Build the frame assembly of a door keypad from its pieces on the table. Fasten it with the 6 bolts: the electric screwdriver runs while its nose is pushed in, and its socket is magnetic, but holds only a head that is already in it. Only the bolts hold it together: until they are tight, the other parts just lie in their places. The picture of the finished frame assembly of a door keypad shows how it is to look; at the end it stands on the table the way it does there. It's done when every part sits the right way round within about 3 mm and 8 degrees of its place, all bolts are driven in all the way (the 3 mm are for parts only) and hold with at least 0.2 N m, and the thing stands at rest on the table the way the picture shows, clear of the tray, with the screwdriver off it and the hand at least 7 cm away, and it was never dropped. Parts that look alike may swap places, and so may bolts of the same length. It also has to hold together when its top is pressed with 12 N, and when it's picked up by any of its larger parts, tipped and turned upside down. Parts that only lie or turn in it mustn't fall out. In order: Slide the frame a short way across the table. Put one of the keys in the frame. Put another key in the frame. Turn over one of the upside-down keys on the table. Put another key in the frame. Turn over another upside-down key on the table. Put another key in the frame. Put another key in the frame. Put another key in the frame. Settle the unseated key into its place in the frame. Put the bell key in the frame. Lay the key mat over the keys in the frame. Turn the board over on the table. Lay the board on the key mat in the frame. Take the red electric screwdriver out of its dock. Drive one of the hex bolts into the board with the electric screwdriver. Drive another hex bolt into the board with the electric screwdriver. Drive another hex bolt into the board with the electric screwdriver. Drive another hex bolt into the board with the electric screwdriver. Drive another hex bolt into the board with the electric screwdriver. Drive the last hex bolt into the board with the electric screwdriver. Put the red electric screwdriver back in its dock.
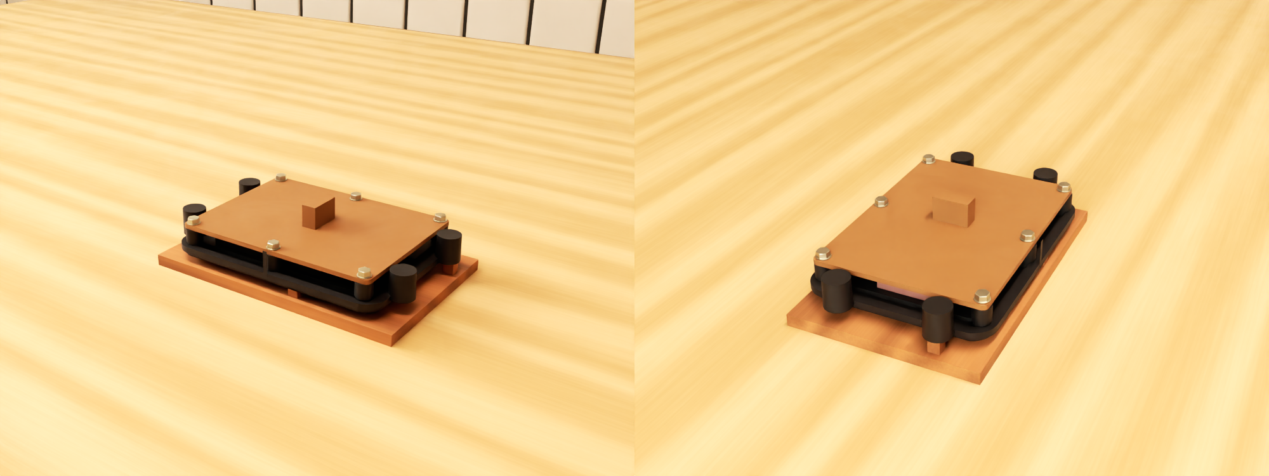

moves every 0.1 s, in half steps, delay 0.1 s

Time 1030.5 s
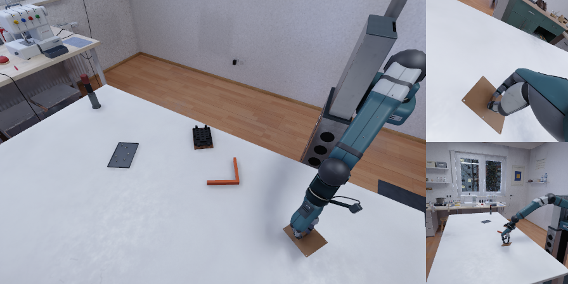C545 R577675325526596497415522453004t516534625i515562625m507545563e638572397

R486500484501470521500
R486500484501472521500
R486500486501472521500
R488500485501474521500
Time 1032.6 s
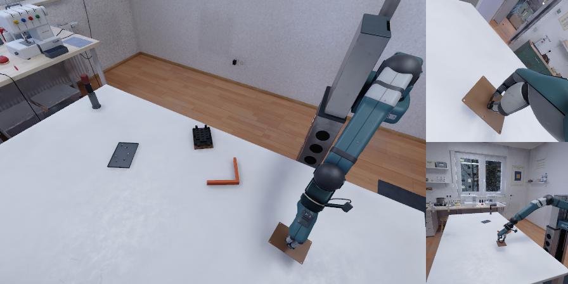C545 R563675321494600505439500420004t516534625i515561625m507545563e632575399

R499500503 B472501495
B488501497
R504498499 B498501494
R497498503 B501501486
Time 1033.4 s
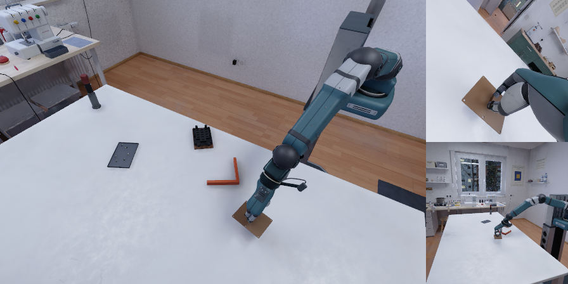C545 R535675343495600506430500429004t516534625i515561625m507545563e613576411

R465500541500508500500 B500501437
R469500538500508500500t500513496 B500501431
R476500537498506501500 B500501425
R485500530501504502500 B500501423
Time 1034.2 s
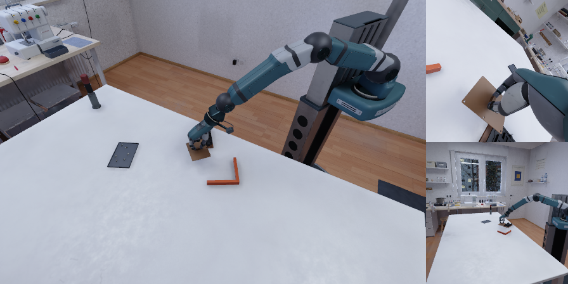C545 R488675423498600507404500473004t515534624i515561625m507545563e591577444

R503498487500498500500 B500501432
R503498478500496500500 B500501439
R504500470502494501500 B500501447
R505500462500494500500 B501501455
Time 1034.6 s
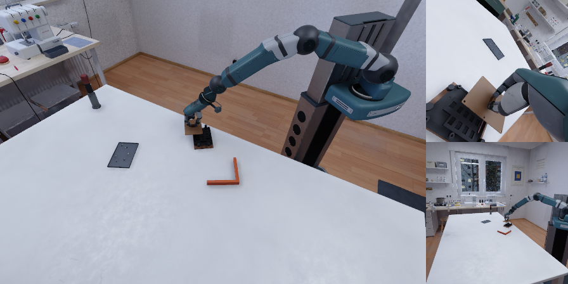C545 R482675458500600507400500492004t515534624i515561625m507545563e587577458

R503500454500494500500t502513496 B501501465
R502500448500492500500 B500501475
R502500444500492500500 B500501486
R502498442500490500500
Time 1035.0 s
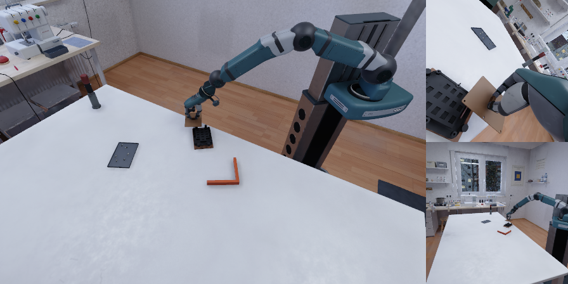C545 R482675469500600508400500498004t515534625i515561625m507545563e586576463

R502498442500490500500
R502500458500494500500
R502500479
R502498490
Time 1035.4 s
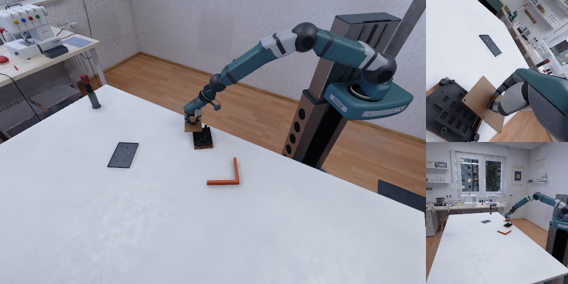C545 R483675459500600508400500493004t515534625i515561625m507545563e586575459

hold
hold
R500500500500500500500
hold
hold
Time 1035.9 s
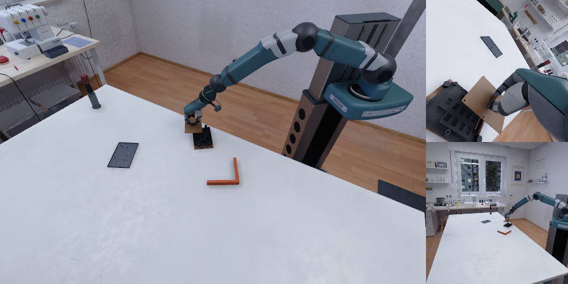C545 R483675458500600508400500493004t515534625i515561625m507545563e586575458

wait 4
E513500
E539500
E573500
E604500
E624500
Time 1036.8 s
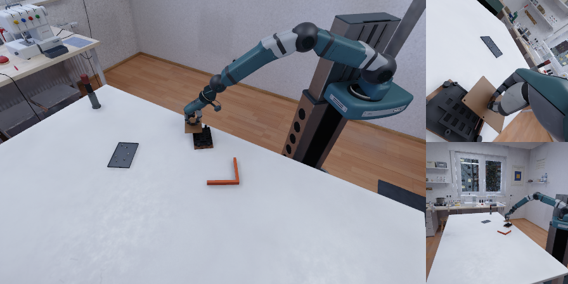C545 R483675458500600508400500493004t515534625i515561625m507545563e586575458

E629500
E619500
E594500
E558500
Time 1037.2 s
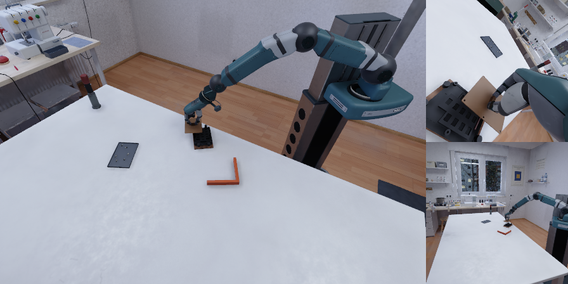C545 R483675458500600508400500493004t515534625i515561625m507545563e586575458

hold
hold
hold
hold
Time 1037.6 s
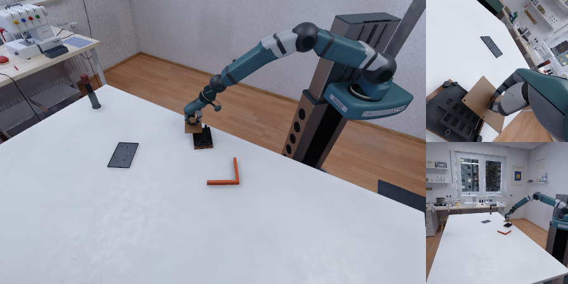C545 R483675458500600508400500493004t515534625i515561625m507545563e586575458

hold
hold
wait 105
R510500493
R529502478500496500500
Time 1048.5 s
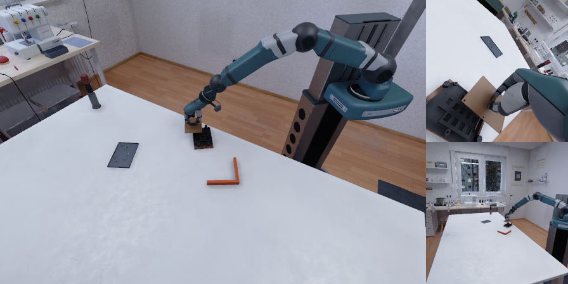C545 R483675458500600507400500493004t515534625i515561625m507545563e586575458

R545504469500494500500
R548504468500494500500
R541510472
R526516483500498500500
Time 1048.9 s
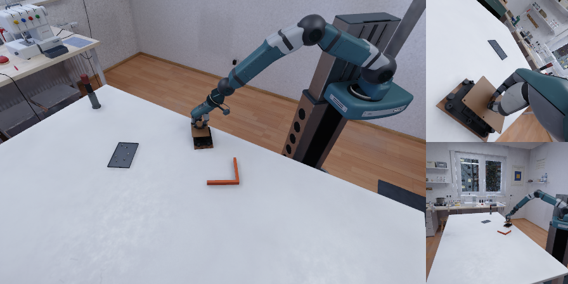C545 R492676452499600508401500489004t515534625i515561625m507545563e588568456

R512522492
R503526497
R499520498t501514496
R500510500
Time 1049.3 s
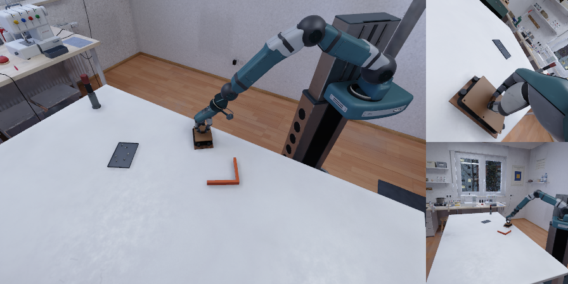C545 R494681450499600507401500488004t515534625i515561625m507545563e588568454

hold
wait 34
R497500499
R496502499
R496504499502498499500
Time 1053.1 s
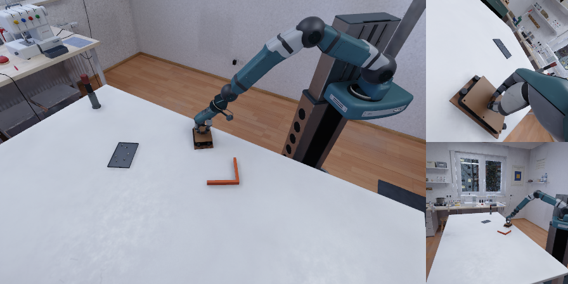C545 R494682450499600507401500488004t515534625i515561625m507545563e588569454

R498504501
R498504501500500500500
hold
hold
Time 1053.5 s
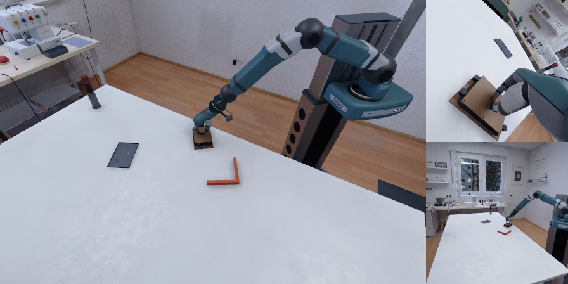C545 R494683450499600508401500487004t515534625i515561625m507545563e587571454

R500500500
Ri502488496
hold
hold
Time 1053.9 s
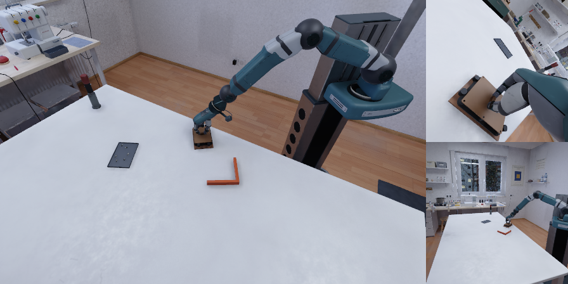C545 R493683450499600508401500488004t515534625i515561625m507545563e587571454

hold
Ri502487496
hold
hold
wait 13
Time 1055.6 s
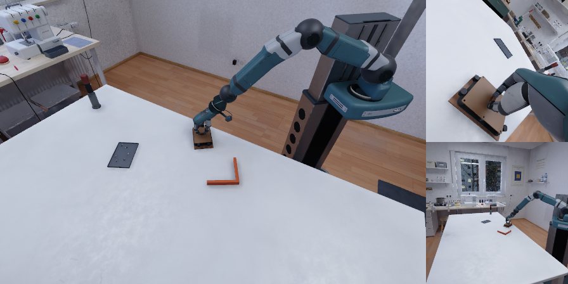C545 R493683450499600508401500488004t515534625i515562625m507545563e587571454

hold
hold
hold
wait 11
R502500499
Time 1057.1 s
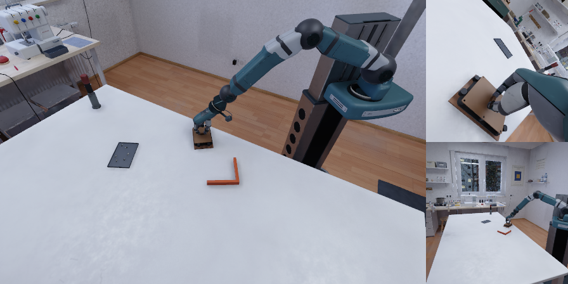C545 R493683450499600508401500488004t515534625i515562625m507545563e587571454

hold
R502500499
hold
hold
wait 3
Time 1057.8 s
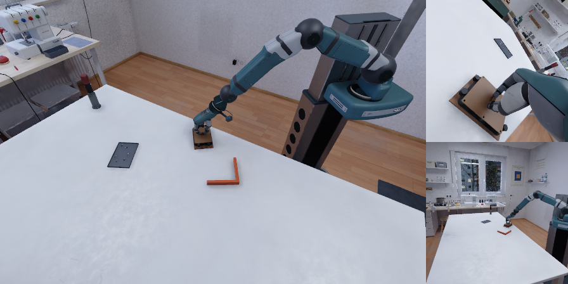C545 R494683450499600508401500488003t515535625i515562625m507545563e587571454

hold
hold
hold
hold
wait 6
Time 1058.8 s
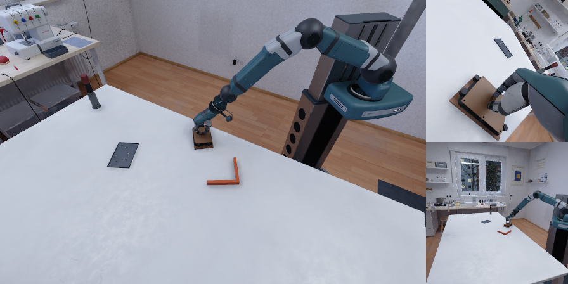C545 R494683450499600508401500488003t515535625i515562625m507545563e587571454

hold
hold
hold
hold
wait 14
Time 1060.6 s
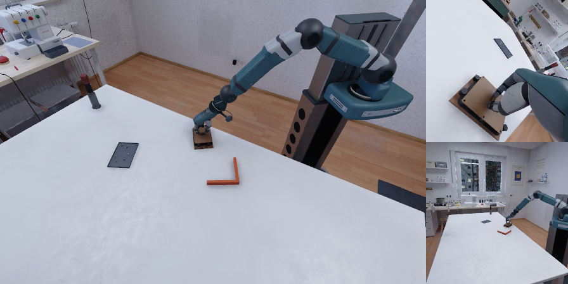C545 R494683450499600508401500488003t515535625i515562625m507545563e587571454

Rt501513496i502487496
Rt500506498i501494498
Rt500499500i500501500
Rt500498500i500502500
Rt500496500i500504500
Rt500490500i500508500m500500502
Ri500508500m500499506
Rt500494500i500503500
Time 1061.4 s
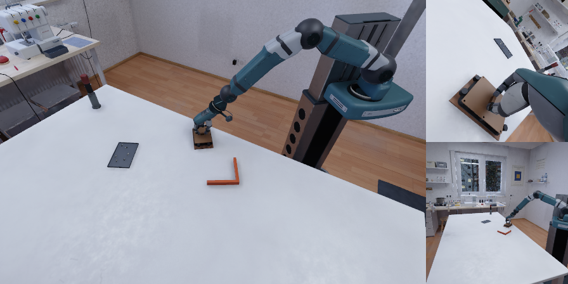C545 R494683450499600508401500488011t515529625i515566625m507545563e587571454

Rt500499500m499500506
Rm499500506
hold
Rm500500502
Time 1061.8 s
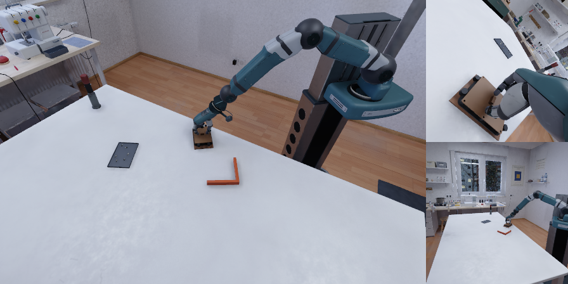C545 R494683450499600508401500488018t515524625i515570625m506544571e587571454

Rm500500501
Rm500500501
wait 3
R500496500
R500482500
R497468503500502500500
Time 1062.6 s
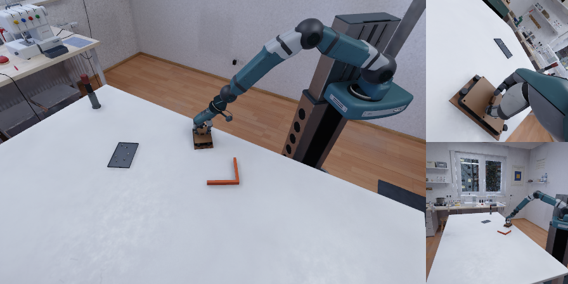C545 R494683450499600508401500488017t515524625i515570625m506543574e587570454

R482470514500504500500
R464482526500504500500
R450488535500506500500
R445490539500506500500
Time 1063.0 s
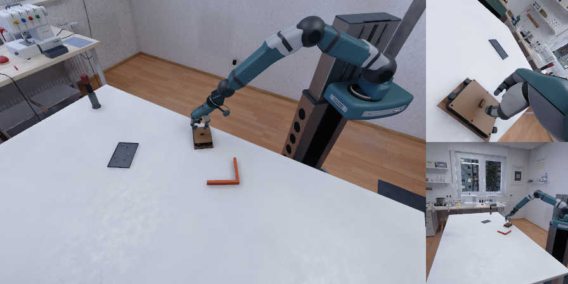C545 R490677453499600508401500490017t515524625i515570625m506543574e588570456

R453492536500506500500
R464494526
R481496512
hold
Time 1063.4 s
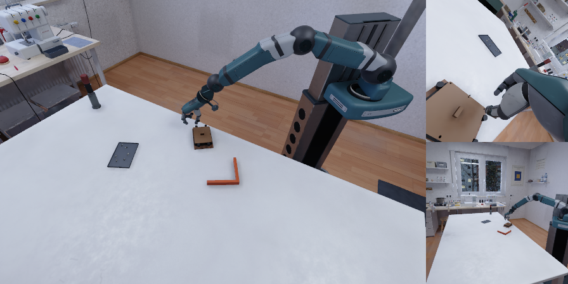C545 R480676460500600508400501494017t515524625i515570625m506543574e585579459

hold
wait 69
Ri500500501
Rt500494501i500508502m500501505
Rt500481502i501517502m499506527
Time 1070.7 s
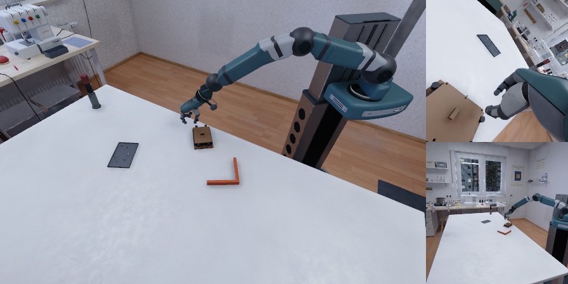C545 R479675460500600508400500494018t515524625i515571626m506543574e584579459

Rt500472500i502528499m498531547
Rt500470497i504527497m499553543
Ri504517497m501550524
Ri502508498m499529505
